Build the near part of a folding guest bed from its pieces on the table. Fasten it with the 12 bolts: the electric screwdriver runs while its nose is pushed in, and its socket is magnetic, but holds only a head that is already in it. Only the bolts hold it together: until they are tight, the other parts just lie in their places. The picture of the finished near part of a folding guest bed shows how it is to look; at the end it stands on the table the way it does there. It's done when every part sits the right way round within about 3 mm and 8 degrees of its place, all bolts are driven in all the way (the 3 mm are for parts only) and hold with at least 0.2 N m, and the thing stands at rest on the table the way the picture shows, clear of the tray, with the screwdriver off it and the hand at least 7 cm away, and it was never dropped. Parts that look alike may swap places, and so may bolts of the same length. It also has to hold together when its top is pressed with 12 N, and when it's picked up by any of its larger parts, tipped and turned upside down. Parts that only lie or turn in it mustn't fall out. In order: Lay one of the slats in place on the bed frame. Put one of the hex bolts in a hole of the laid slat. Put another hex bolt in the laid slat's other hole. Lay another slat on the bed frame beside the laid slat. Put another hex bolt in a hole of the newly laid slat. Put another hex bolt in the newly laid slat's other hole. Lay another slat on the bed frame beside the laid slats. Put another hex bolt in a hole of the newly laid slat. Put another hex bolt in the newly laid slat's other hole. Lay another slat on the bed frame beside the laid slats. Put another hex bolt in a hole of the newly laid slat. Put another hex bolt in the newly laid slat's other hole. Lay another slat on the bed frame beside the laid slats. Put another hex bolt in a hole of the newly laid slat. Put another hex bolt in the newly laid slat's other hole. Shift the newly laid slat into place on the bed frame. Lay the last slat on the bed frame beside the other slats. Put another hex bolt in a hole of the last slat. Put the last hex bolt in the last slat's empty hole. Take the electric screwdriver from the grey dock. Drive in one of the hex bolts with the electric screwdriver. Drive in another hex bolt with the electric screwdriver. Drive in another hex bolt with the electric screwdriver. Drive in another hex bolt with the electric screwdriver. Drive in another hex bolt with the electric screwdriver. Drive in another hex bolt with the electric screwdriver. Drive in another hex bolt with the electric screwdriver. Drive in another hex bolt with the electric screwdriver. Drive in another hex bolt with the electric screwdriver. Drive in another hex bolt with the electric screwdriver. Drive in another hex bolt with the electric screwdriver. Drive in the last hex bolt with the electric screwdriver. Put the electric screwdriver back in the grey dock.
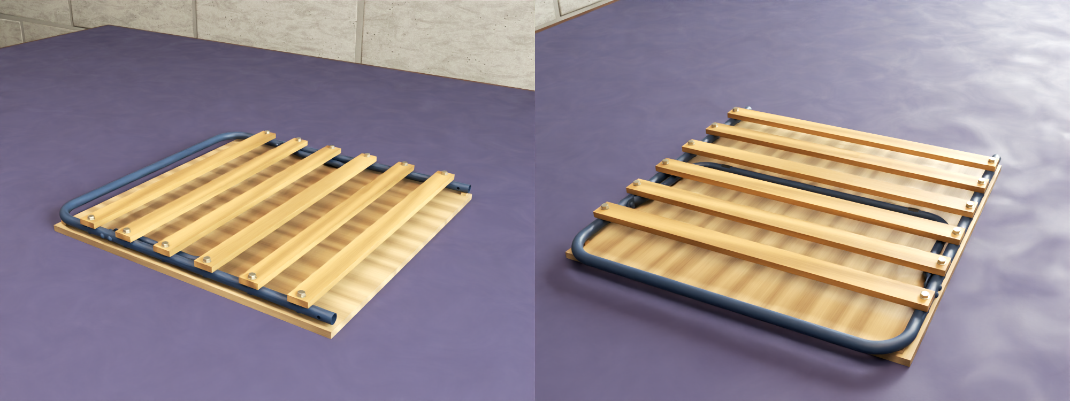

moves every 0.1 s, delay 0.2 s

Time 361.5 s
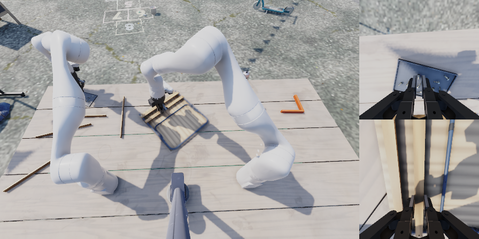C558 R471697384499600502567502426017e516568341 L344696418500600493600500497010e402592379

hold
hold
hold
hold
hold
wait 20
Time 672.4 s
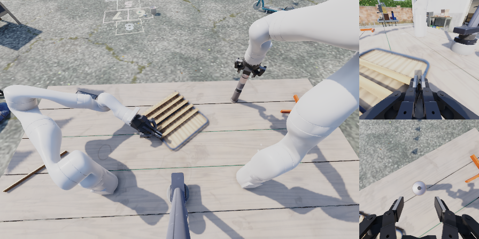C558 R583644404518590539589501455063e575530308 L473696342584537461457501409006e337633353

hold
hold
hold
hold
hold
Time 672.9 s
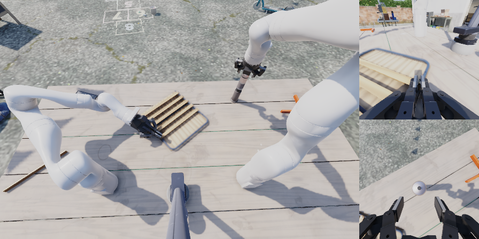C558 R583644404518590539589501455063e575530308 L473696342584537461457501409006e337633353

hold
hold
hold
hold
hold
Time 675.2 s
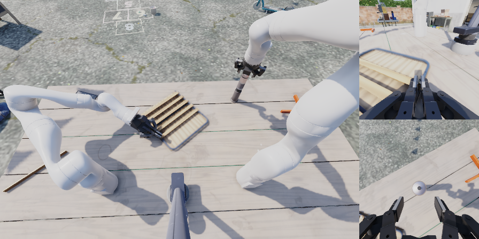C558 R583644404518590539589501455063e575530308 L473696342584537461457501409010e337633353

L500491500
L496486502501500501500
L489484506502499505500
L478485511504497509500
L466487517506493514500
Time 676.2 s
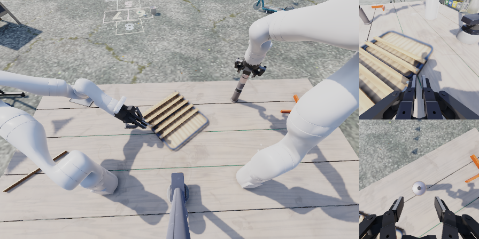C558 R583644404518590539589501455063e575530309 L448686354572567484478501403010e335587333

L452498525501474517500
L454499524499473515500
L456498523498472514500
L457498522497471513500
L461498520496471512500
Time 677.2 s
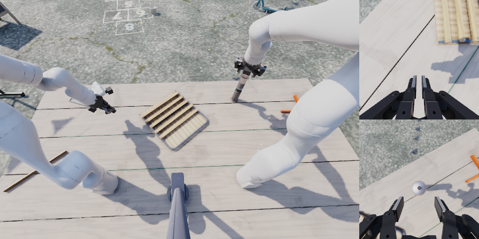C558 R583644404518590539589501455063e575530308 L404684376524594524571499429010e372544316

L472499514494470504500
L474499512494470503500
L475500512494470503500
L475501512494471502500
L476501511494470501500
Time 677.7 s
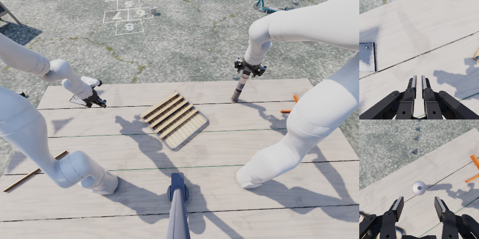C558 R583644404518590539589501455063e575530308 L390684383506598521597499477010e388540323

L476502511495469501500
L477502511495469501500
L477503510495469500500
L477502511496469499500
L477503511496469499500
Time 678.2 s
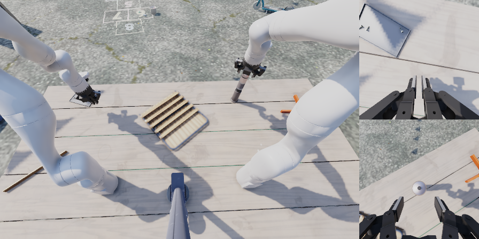C558 R583644404518590539589501455063e575530308 L378684389496599513595500532010e396543333

L478502513497469499500
L479503512497469498500
L478503511498469499500
L479504510499469499500
L480503510500469500500
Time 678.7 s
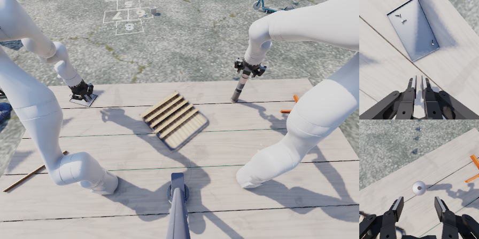C558 R583644404518590539589501455063e575530308 L367685396494600504562500578010e399550344

L479503509501469500500
L481503510501470501500
L479503509502470501500
L481503510503470502500
L481503509504470502500
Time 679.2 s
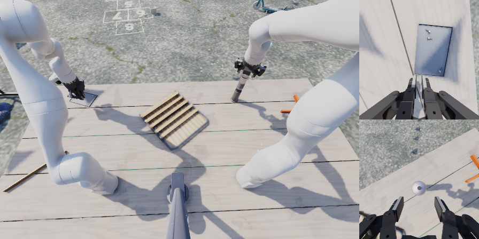C558 R583644404518590539589501455063e575530309 L357687402492600502511499599010e400556353

L483504509505470502500
L480504509505470502500
L482505509506470502500
L481505509506470502500
L483506509507471502500
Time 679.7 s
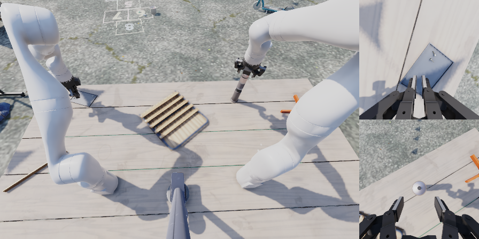C558 R583644404518590539589501455063e575530308 L346689407487599505457490590010e402562359

L484508508507472502500
L487509507506476501500
L489510505505482501500
L492510503503489501500
L497510502502495501500
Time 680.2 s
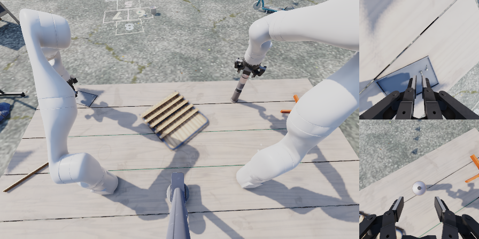C558 R583644404518590539589501455063e575530308 L338693412481598508422480560010e404569365

hold
L500501500
L500500500500500500500
L500500500
hold
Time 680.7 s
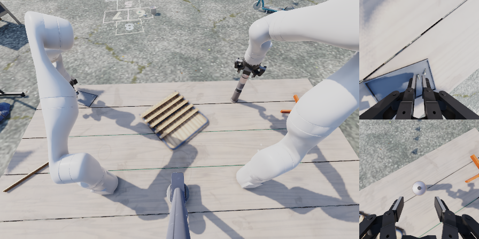C558 R583644404518590539589501455063e575530308 L337695412480598509420478556010e404570366

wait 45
L500504500
L499508501
L499511500
L498510500
L499508500
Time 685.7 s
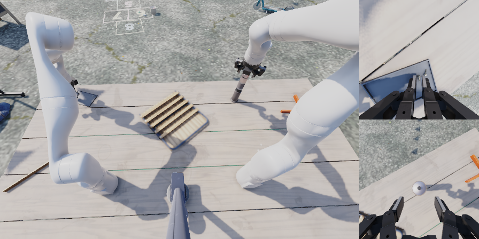C558 R583644404518590539589501455063e575530308 L336698412480598509420479556010e403572368

L499506499
L500502500
hold
L500502500500500500496
hold
hold
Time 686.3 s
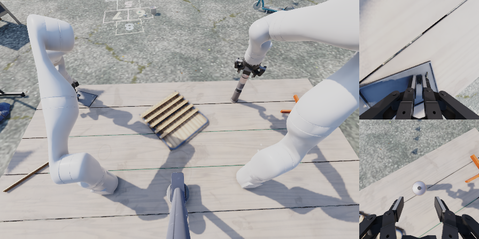C558 R583644404518590539589501455063e575530309 L336700412480598509420479556010e402573368

L500501500
hold
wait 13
L500501500500499500504
hold
hold
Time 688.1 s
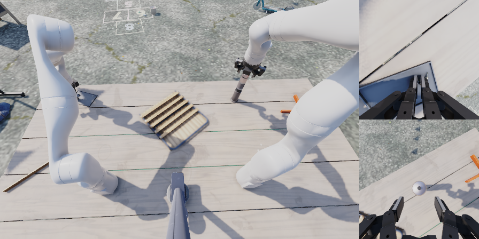C558 R583644404518590539589501455063e575530309 L336701412480598509420479556006e402573368

hold
L501499499
L501495499
L500492499
L498490501
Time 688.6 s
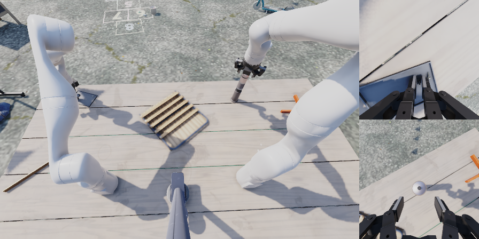C558 R583644404518590539589501455063e575530309 L336700412480598509419479555010e403573368

L499493501
hold
hold
hold
hold
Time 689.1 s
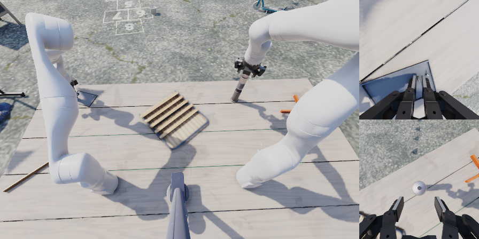C558 R583644404518590539589501455063e575530309 L336697412480598509419479555010e403571367

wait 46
L500502499501497499500
L500504498502493497500
L499506498502490496500
L499506499502490496500
L500505500
L499504499501498499500
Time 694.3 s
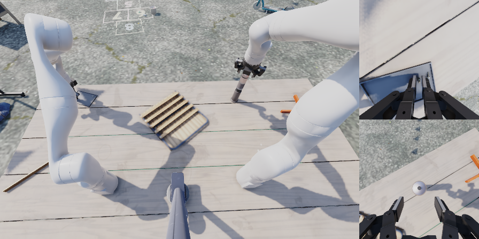C558 R583644404518590539589501455063e575530309 L336699412483598509413481546010e401573368

L500503500
hold
L500501500
L500502500500500500496
hold
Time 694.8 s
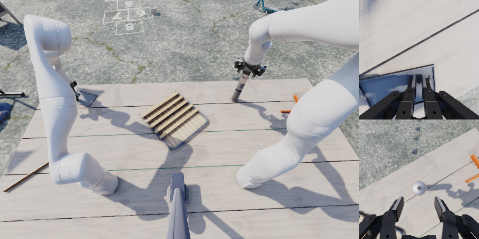C558 R583644404518590539589501455063e575530309 L336700411484598510411482543010e400573368

hold
hold
hold
L500502500500500500497
hold
hold
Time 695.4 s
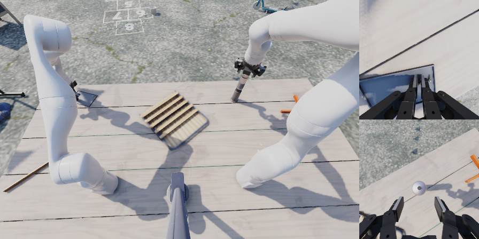C558 R583644404518590539589501455063e575530309 L336701411484598510411482543006e400573368

hold
hold
hold
hold
hold
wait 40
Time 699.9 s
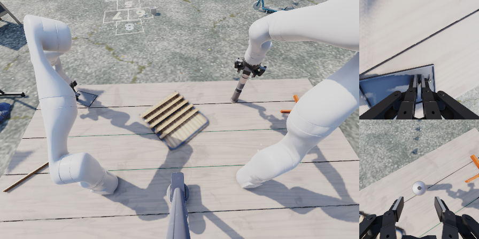C558 R583644404518590539589501455063e575530309 L336701411484598510411482543006e400573368

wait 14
L500498500
L500491500
L507484504499504500500
L518480509498510500500
L532483513496518501500
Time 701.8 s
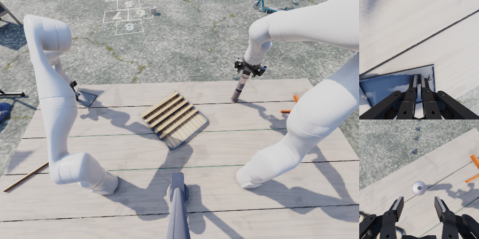C558 R583644404518590539589501455063e575530308 L336698411484598509412482543006e401571367

L541485516494525502500
L547487518493528502500
L549490517493529503500
L549492515493530503500
L551492515493530503500
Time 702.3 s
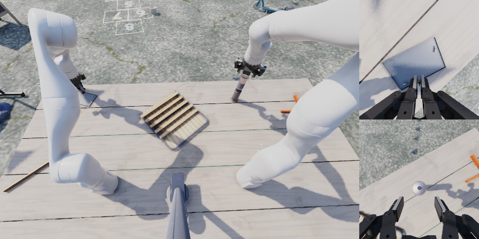C558 R583644404518590539589501455063e575530309 L355690419485599507435485575006e413567365

L549493513493529504500
L550495512494529504500
L548496510494529505500
L548496509495530505500
L549495508496530506500
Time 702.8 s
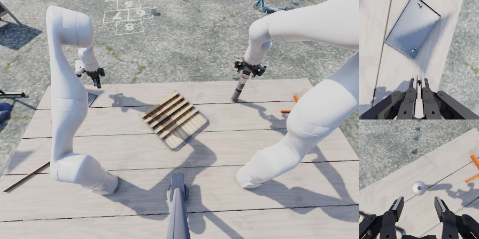C558 R583644404518590539589501455063e575530309 L381687425482598504484493598006e428565362

L546495506497529506500
L547497504497529506500
L546496503498529506500
L549498501499530506500
L547498501501530506500
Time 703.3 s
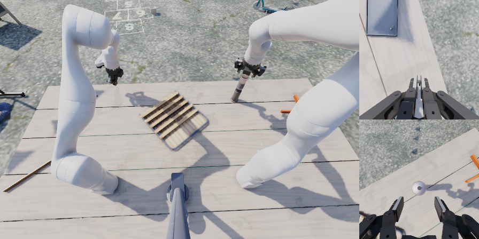C558 R583644404518590539589501455063e575530309 L406685428474596509537501593006e441562356

L546500500502529506500
L546500498503529506500
L547500496503529505500
L546499495504530505500
L545498494506530504500
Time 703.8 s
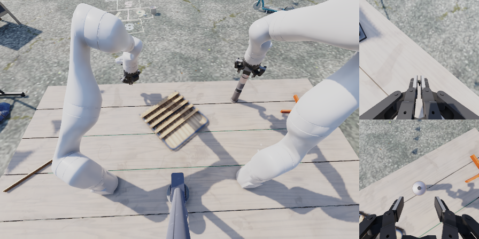C558 R583644404518590539589501455063e575530309 L431685427474593526579506560006e452557346

L546498493507529503500
L545499491507529502500
L545500490507530501500
L542500489508529500500
L543500488508529498500
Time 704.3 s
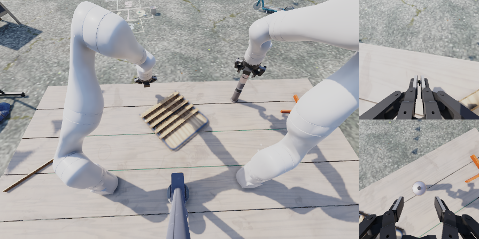C558 R583644404518590539589501455063e575530309 L454684423487588546599508512006e457552336

L542501487508528497500
L540501487509527496500
L541501484509526495500e493501507
L539502484508526494500
L538502483508527493500
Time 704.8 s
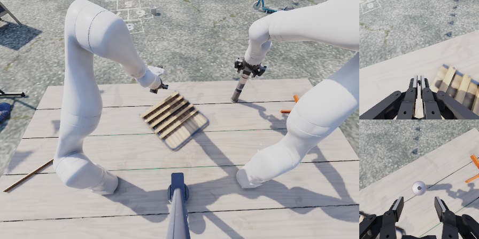C558 R583644404518590539589501455063e575530308 L476685416518580558592507462006e456551334

L539503482508527492500e478511530
L542504479508528490500
L540504479507528489500
L540504477506528487500e482527540
L540504475505528486500
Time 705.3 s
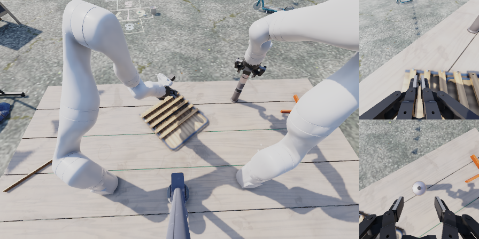C558 R583644404518590539589501455063e575530308 L497686406555566551565505424006e448557347

L540506474504528486500
L539506475503527485500e489541539
L534509478502524486500
L526512481501520488500
L517513487501513492500
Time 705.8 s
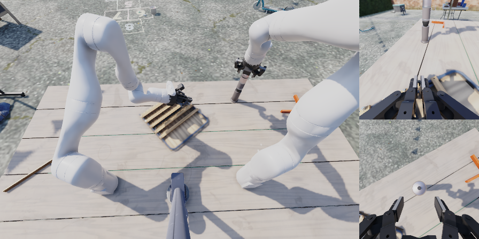C558 R583644404518590539589501455063e575530308 L519688392586546521522502403006e443574366

L508513494500507495500
L502509500
L499506502
hold
hold
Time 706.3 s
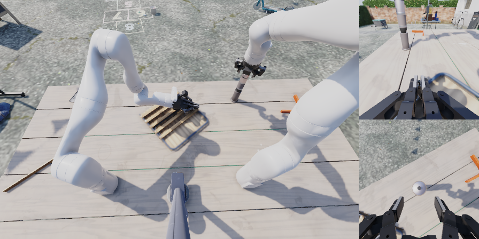C558 R583644404518590539589501455063e575530308 L525693387593537506506501400006e442585373

hold
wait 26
L500501500
L498503500
L498506500
L500505501
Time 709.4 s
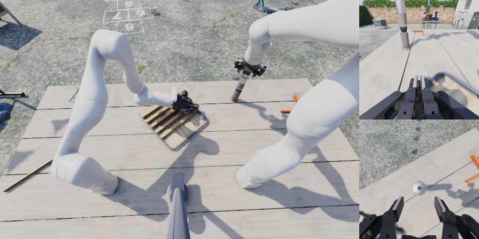C558 R583644404518590539589501455063e575530308 L525694387593537506506501400006e442585373

L503503500
L502502500
L499503499
hold
hold
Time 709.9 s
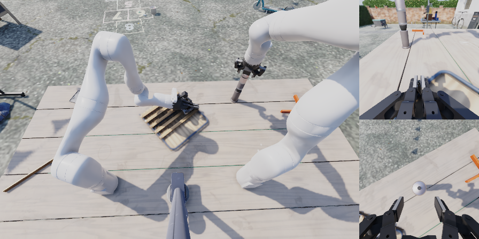C558 R583644404518590539589501455063e575530308 L525695388593536506506501400006e443587374

hold
hold
hold
L501500501500500500506
hold
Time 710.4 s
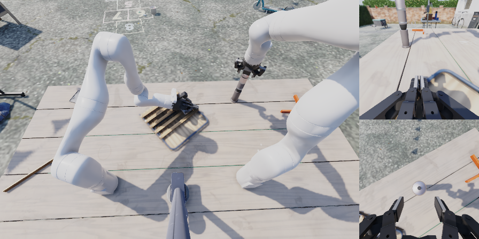C558 R583644404518590539589501455063e575530309 L525696387593537506506501400000e442587374

L500500500
hold
hold
hold
hold
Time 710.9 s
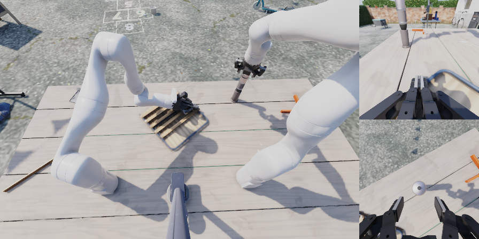C558 R583644404518590539589501455063e575530308 L525696388593537506506501400002e442587374

hold
hold
hold
hold
hold
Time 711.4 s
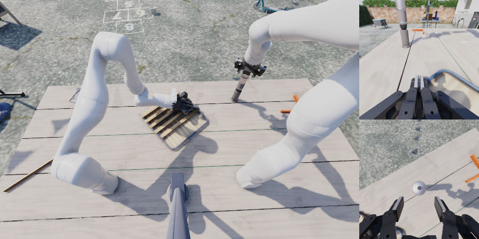C558 R583644404518590539589501455063e575530308 L525696388593537506506501400002e442587374

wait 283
L500499500
L500493500
L500487499
L501485498500497502500
L502487495499495506500
L504489491499492509500
L503491490499488512526
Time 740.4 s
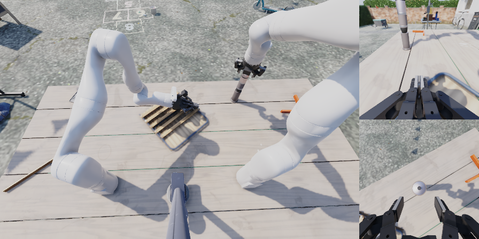C558 R583644404518590539589501455063e575530308 L525691387592538508509501400002e443580369

L502494487497486514500
L501495486496485516500
L500497487495486517500
L500497487495487516500
L498497489495488515500
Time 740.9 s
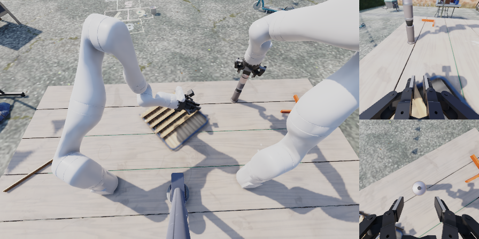C558 R583644404518590539589501455063e575530309 L526687381577559524529500404028e453560349

L498498488495490514500
L497499491494490513500
L496500491494491512500
L495499493494492511500
L494499494494493511500
